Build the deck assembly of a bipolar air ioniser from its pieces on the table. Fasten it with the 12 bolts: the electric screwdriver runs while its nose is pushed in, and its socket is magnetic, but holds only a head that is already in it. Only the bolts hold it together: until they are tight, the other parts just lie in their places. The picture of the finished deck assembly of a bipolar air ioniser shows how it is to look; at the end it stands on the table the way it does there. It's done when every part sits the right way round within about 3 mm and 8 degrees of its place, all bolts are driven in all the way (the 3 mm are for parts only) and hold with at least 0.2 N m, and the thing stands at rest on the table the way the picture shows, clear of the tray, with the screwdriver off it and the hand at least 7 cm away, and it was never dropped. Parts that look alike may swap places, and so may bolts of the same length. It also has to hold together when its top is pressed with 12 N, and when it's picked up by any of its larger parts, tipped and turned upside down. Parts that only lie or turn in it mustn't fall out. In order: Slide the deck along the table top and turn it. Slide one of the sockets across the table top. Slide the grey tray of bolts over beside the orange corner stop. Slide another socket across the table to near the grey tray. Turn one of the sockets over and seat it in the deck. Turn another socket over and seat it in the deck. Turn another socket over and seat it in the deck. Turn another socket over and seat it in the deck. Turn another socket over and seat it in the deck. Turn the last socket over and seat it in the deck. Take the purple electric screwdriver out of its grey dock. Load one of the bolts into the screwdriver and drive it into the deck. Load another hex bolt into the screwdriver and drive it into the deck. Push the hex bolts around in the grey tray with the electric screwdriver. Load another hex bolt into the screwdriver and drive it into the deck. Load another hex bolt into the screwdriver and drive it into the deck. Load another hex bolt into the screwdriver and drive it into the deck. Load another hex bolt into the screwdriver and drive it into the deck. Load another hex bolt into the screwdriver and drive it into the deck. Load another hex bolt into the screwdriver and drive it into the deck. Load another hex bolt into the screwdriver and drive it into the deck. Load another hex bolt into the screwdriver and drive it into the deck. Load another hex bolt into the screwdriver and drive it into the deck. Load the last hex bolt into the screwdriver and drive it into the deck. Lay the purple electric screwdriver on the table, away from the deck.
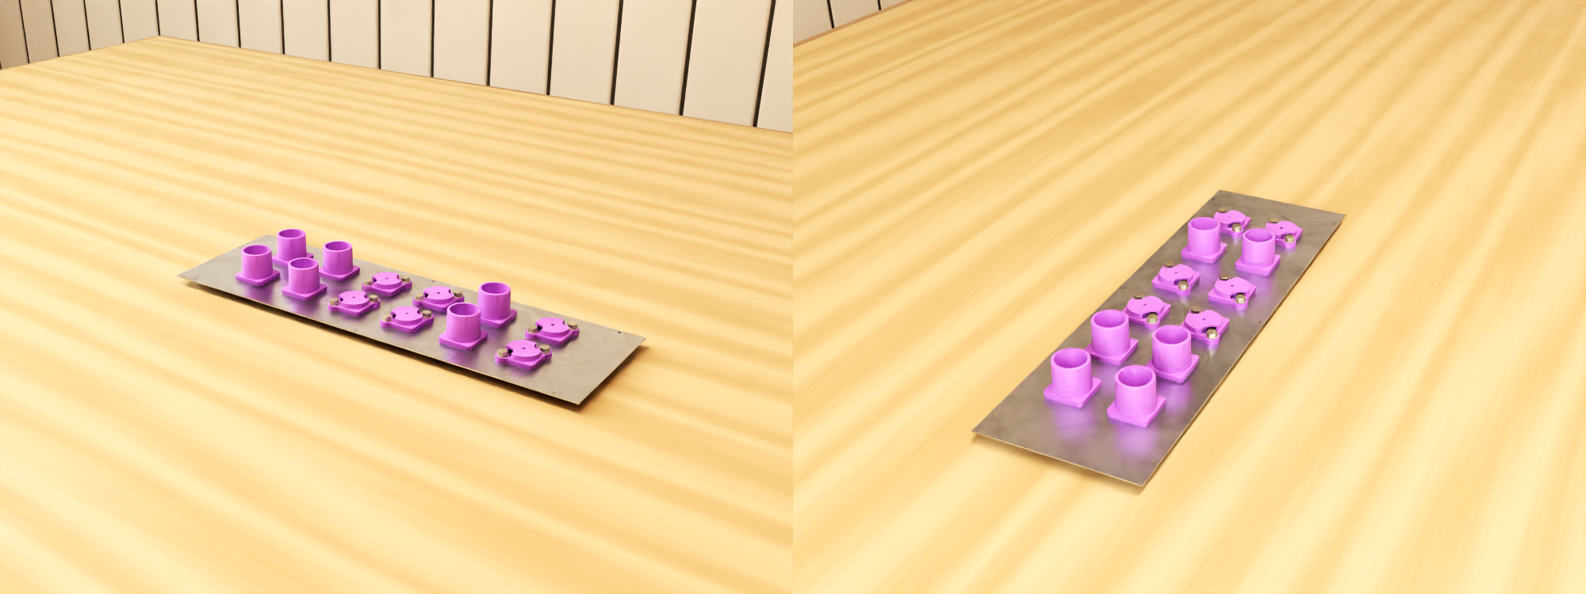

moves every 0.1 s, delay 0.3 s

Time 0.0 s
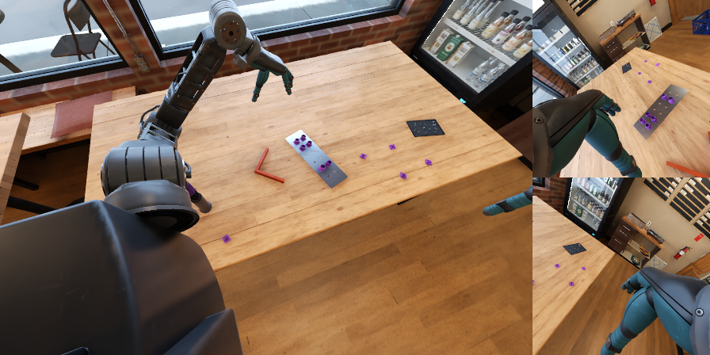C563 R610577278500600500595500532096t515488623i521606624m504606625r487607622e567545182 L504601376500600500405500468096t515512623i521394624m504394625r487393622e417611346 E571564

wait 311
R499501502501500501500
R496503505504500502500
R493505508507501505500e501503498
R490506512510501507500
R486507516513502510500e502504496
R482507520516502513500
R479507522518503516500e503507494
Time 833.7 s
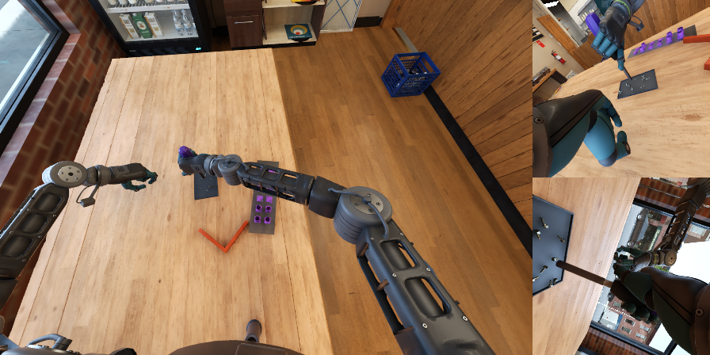C566 R431639344459529587409499458000t565595579i521529572m505527564r488530565e550600274 L391659317500600500421500439003t518466607i518440608m506457574r490460566e363603216 E507566

R492504517500514500500
R495505511499509500500
hold
R500500501500501500500
hold
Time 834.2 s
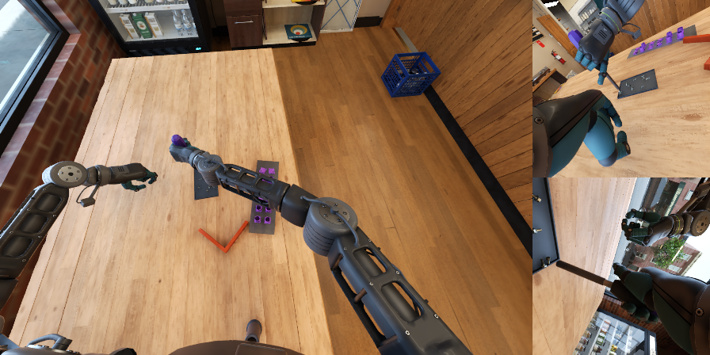C566 R425638349484529594401499484000t565595579i521529572m505527564r488530565e532601263 L388657311500600500421500439003t518466607i518440608m506457574r490460566e361601210 E507566

hold
hold
R500499501
hold
hold
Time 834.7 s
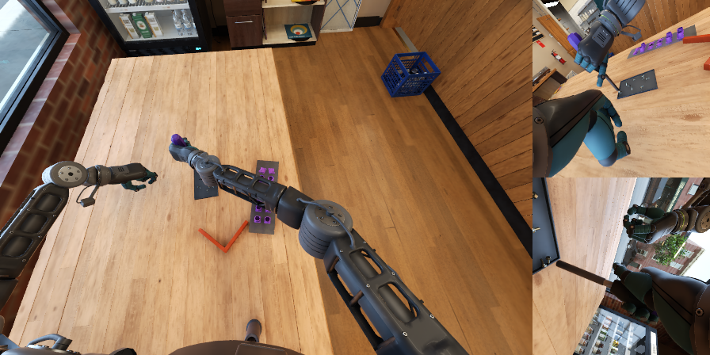C566 R425638349485529595401499485000t565595579i521529572m505527564r488530565e531602263 L389657312500600500421500439003t518466607i518440608m506457574r490460566e361601211 E507566

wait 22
R499502500
R499504500
R499506499
R499506499
R500504500
R500501501
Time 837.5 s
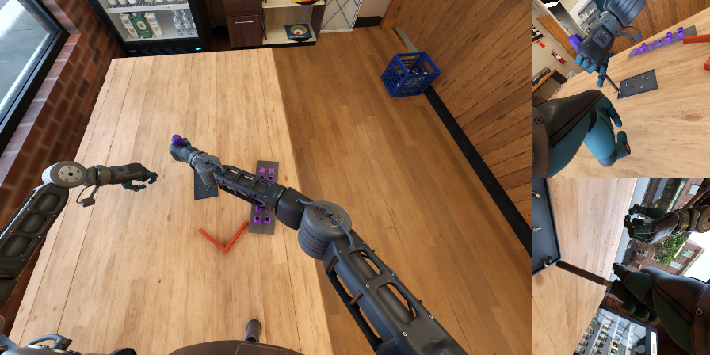C566 R425640349485529595401500485000t565595579i521529572m505527564r488530565e530603262 L389657311500600500421500439003t518466607i518440608m506457574r490460566e361601210 E507566

hold
hold
hold
hold
R499500501
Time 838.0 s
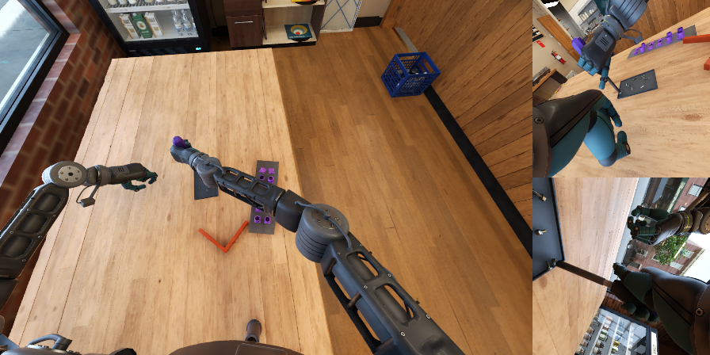C566 R425641349485529595401499485000t565595579i521529572m505527564r488530565e530603261 L389657311500600500421500439003t518466607i518440608m506457574r490460566e361601210 E507566

R499501501
R499502500
R500502500
R500502500
R500503500
R499503500
R499502500
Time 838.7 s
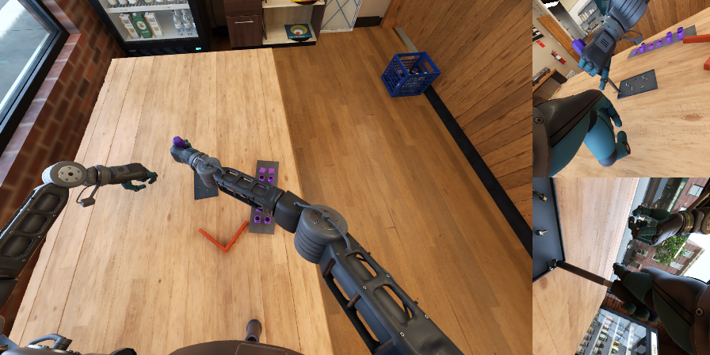C566 R425642349485529595401499485000t565595579i521529572m505527564r488530565e529604260 L389657312500600500421500439003t518466607i518440608m506457574r490460566e361601210 E507566

R500499500r500502495
hold
hold
hold
hold
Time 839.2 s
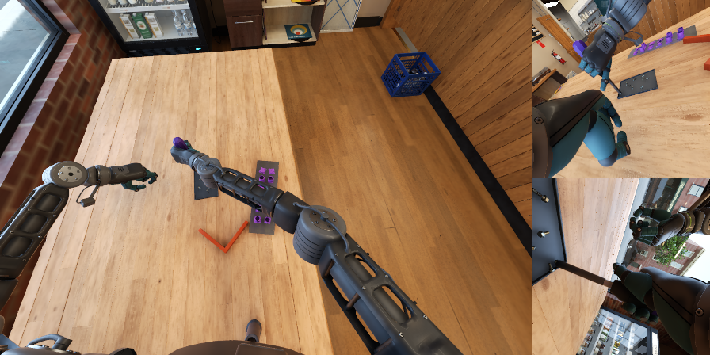C566 R427645355485529594401500484000t565595579i521529572m505527564r488530565e531606266 L391659317500600500421500439003t518466607i518440608m506457574r490460566e363603216 E507566

hold
hold
R500499499
R501499493
R503500487
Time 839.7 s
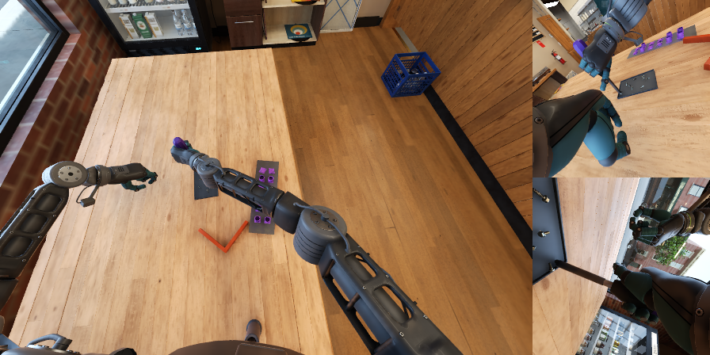C566 R425643349485529595401499485000t565595579i521529572m505527564r488530565e529604260 L389657312500600500421500439003t518466607i518440608m506457574r490460566e361601210 E507566

R504501485
R503500485
R502499486
R502499486
R503499485
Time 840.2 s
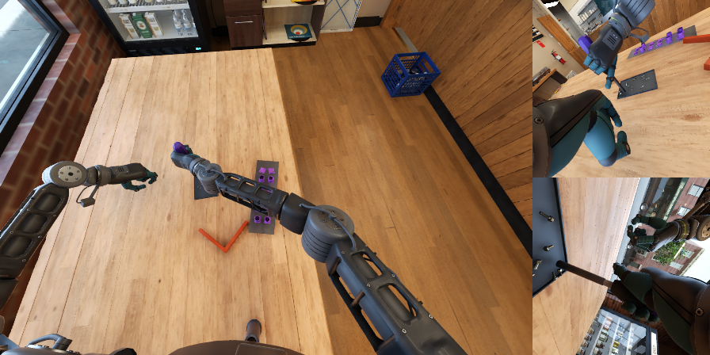C566 R426643342485529595401499485000t565595579i521529572m505527564r488530565e535607261 L389657312500600500421500439003t518466607i518440608m506457574r490460566e361601210 E507566

R503500485
R503500485
R503500484
R502500484
R503500485
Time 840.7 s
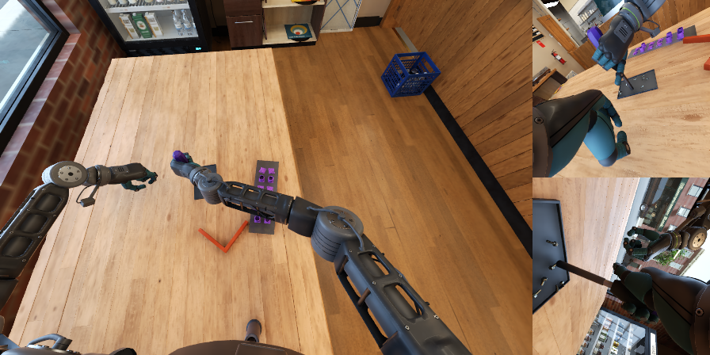C566 R428643334485529595401499485000t565595579i521529572m505527564r488530565e541610261 L389657312500600500421500439003t518466607i518440608m506457574r490460566e361601210 E507566

R502499485
R503499485
R503499484
R503499484
R502498486
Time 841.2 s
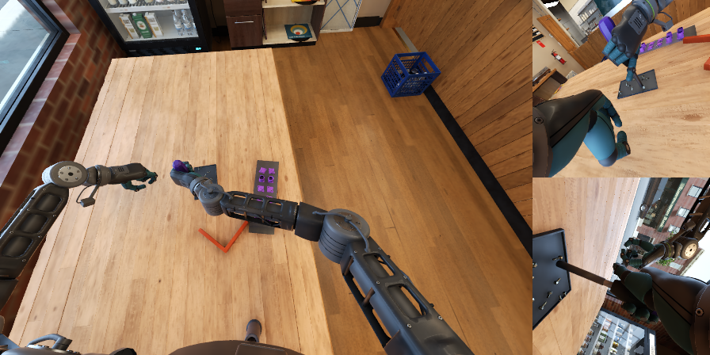C566 R429643326485529595401499485000t565595579i521529572m505527564r488530565e546612260 L389657312500600500421500439003t518466607i518440608m506457574r490460566e361601210 E507566

R501495488e504498502
R500488493
R499483498
R500487501
hold
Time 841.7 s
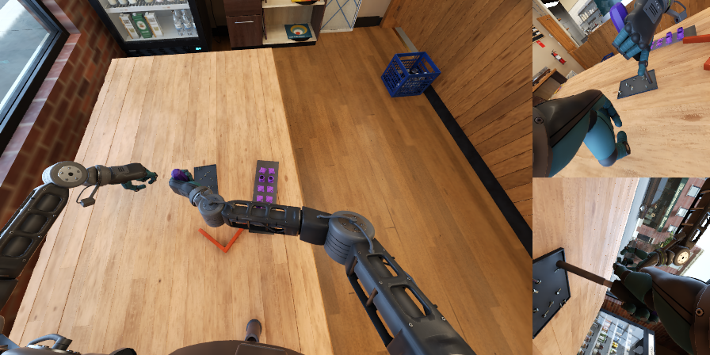C566 R430640319485529595401499485000t565595579i521529572m505527564r488530565e549613260 L389657311500600500421500439003t518466607i518440608m506457574r490460566e361601211 E507566

hold
hold
hold
hold
hold
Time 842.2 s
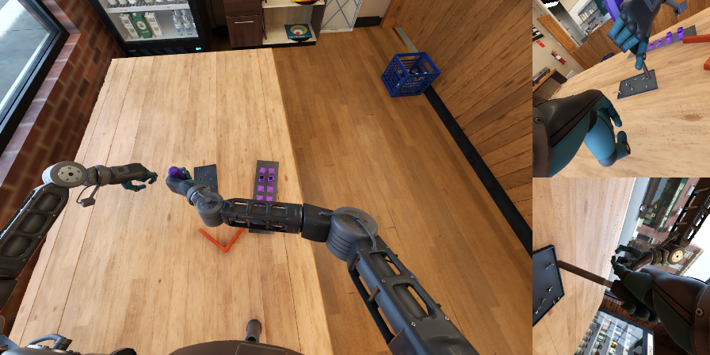C566 R430637319485529595401499485000t565595579i521529572m505527564r488530565e549611261 L389657312500600500421500439003t518466607i518440608m506457574r490460566e361601211 E507566

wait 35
R498499505499497500500
R496499513499491500500
R495499521500486500500
R495500523500484500500
R494500523499484500500
R493499522499484500500r500502495
R494499521499485500500
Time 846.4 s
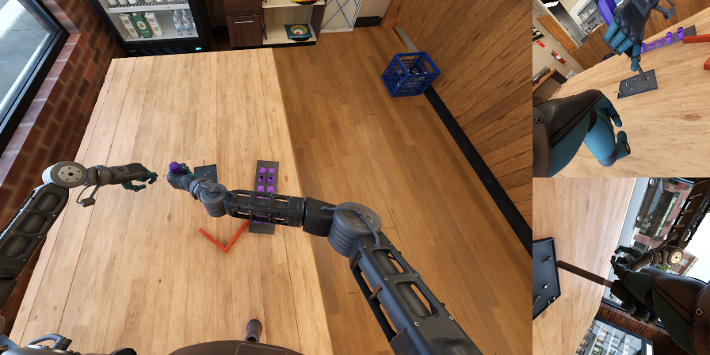C566 R428637325472528592404500470000t565595579i521529572m505527564r488530565e550605265 L389657312500600500421500439003t518466607i518440608m506457574r490460566e361601211 E507566

R496502517499488500500
R498504511499492500500
R499503504
hold
hold
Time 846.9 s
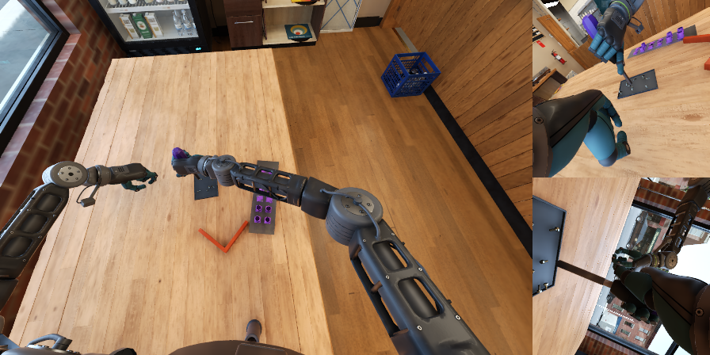C566 R426640341448529581416499446000t565595579i521529572m505527564r488530564e546599274 L391659317500600500421500439003t518466607i518440608m506457574r490460566e363603216 E507566

hold
hold
R499499500500500499500
hold
hold
hold
